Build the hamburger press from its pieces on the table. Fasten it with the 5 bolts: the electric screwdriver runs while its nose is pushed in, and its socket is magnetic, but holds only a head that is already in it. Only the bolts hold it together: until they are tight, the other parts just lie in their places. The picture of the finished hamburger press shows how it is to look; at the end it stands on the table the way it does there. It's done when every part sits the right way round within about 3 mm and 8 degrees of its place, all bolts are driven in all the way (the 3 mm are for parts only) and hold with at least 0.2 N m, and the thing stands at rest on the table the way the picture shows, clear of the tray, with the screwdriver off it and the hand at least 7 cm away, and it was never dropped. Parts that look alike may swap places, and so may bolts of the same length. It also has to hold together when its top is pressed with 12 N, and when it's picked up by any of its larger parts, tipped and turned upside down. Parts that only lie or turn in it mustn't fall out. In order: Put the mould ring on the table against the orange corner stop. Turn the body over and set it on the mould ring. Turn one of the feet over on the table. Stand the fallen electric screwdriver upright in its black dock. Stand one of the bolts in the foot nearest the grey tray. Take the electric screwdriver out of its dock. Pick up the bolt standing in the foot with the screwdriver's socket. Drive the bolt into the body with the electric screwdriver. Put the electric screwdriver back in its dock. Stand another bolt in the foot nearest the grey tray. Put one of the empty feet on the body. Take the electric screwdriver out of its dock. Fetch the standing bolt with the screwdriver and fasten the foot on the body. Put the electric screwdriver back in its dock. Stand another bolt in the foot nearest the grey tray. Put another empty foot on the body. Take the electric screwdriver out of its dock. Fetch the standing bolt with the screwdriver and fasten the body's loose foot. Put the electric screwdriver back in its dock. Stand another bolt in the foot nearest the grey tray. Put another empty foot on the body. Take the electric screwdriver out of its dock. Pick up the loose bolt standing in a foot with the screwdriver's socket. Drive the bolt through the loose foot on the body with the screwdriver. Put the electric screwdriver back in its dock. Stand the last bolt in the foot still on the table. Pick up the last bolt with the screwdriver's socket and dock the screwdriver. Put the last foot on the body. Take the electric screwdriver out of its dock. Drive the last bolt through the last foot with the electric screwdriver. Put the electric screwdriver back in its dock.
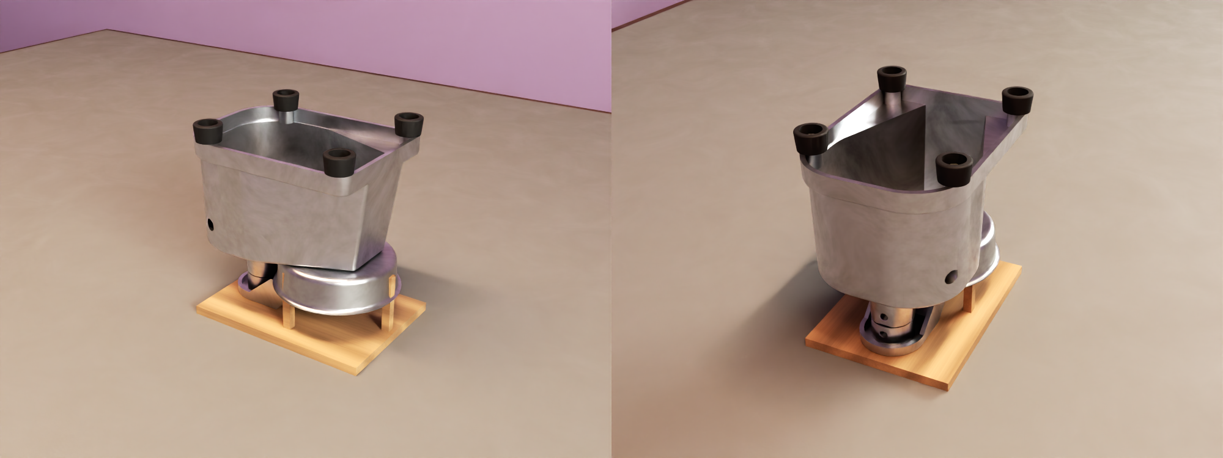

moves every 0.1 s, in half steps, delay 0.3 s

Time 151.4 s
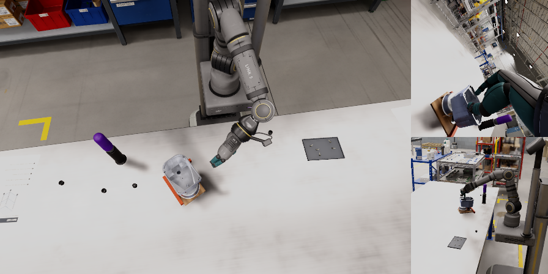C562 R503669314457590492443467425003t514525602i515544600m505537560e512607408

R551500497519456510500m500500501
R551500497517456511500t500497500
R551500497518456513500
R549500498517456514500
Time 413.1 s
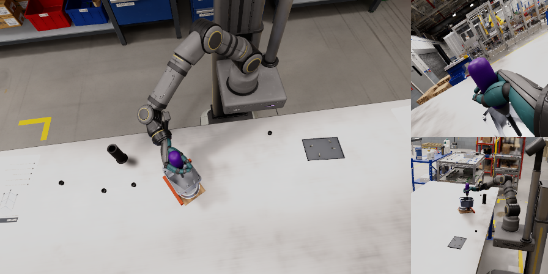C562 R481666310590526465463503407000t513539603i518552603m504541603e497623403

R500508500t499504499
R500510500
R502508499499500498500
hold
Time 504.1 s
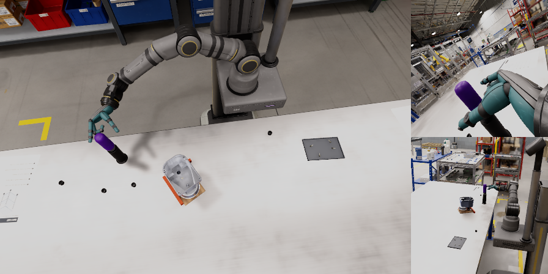C562 R403674344539520410408501461060t512490603i513587604m505537563e479638417

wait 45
R500498504
R494492515
R488484532t501508501i500495501
R481476544t501511497i500490496
R487472548500498500500t500514491i500488491
R511468533503494501500t500512487i500491489
R543470513506486503500t500511489i500491488
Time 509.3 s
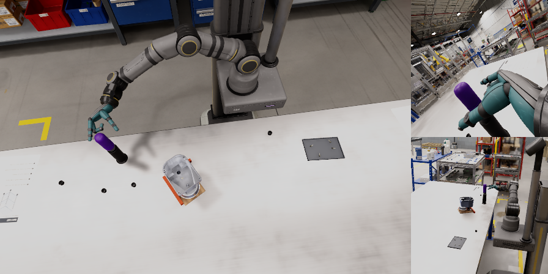C562 R402673346538520410408501461057t513491604i513586605m505537563e479638418

R582478496513476507500t500512494i500490494
R605488489516466509500t501511497i501490496
R617498485518458513500t501510499i501490499
R618504484519454515500t501509500i501488500
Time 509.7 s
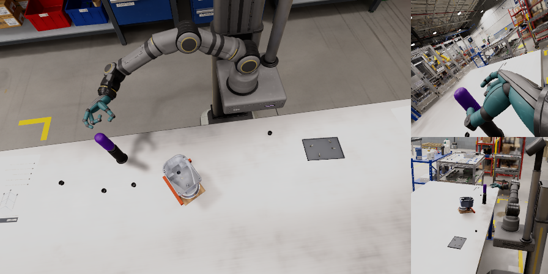C562 R402668352541521411409501459033t513508593i513571595m505537563e480635420

R617508485519452515500i501495500
R617512485520452516500t500504500i500495500
R615516486518452517500t500503500i500499500
R615518486517452518500t500498498i501494498m500500499
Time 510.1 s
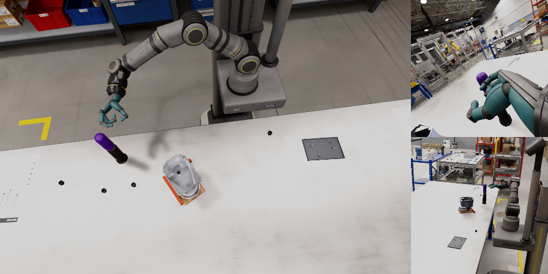C562 R419668351555532423419500442014t514520591i514558592m505537563e486627419

R616518487515454519500t501507495i503486493m500500497
R617518485515454519500t502516491i504480488
R617520485514454522500t502518491i503483489m500500497
R617520485512452523500t499495504i498510506m500500502
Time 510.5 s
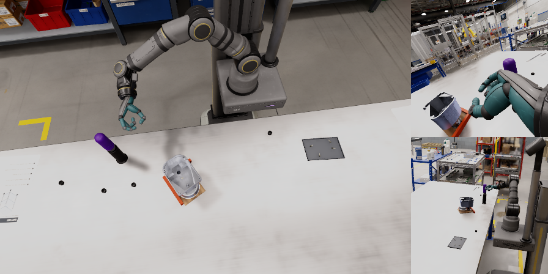C562 R438670349569544442436500424008t514525591i515554591m505536562e492622418

R617518485511452524500t499495503m500500502
R617516485510454522500t499494503
R616516483508454523500t500497502m500500501
R614518484506454524500
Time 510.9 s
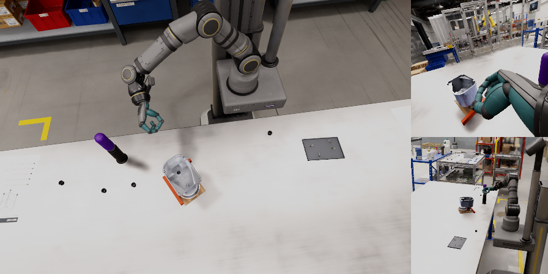C562 R456674347575556464456501410000t515533586i517542587m505537560e498617416

R612518485504454525500
R613518487503454523500
R615520486502454524500
R619520485499454523500
